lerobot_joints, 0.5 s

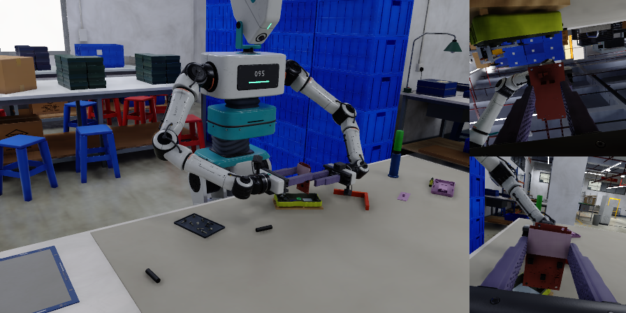R joints 35 40 -62 81 -26 55 -112, 437 -13 909, 1 100 0, 100 -1 0, 61. L joints 45 41 -84 70 -5 62 -129, 436 44 870, 0 -100 1, 100 0 -1, 40. Torso joints 388. Base. Camera 1413 -984 1401, -78 54 -31, 56 83 3
{"right_j1.pos": 34.6, "right_j2.pos": 39.7, "right_j3.pos": -62.3, "right_j4.pos": 80.6, "right_j5.pos": -25.6, "right_j6.pos": 55.2, "right_j7.pos": -111.7, "right_grip.pos": 47, "left_j1.pos": 44.8, "left_j2.pos": 40.9, "left_j3.pos": -84.1, "left_j4.pos": 70.1, "left_j5.pos": -4.6, "left_j6.pos": 61.8, "left_j7.pos": -128.6, "left_grip.pos": 31, "t1.pos": 388.5, "forward.pos": 0.0, "left.pos": 0.0, "turn_left.pos": 0.0}

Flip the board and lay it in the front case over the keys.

{"right_j1.pos": 34.6, "right_j2.pos": 39.7, "right_j3.pos": -62.3, "right_j4.pos": 80.7, "right_j5.pos": -25.6, "right_j6.pos": 55.2, "right_j7.pos": -111.7, "right_grip.pos": 45, "left_j1.pos": 45.0, "left_j2.pos": 38.4, "left_j3.pos": -84.0, "left_j4.pos": 70.6, "left_j5.pos": -5.5, "left_j6.pos": 59.0, "left_j7.pos": -127.7, "left_grip.pos": 31, "t1.pos": 388.5, "forward.pos": -0.1, "left.pos": 0.0, "turn_left.pos": 0.0}
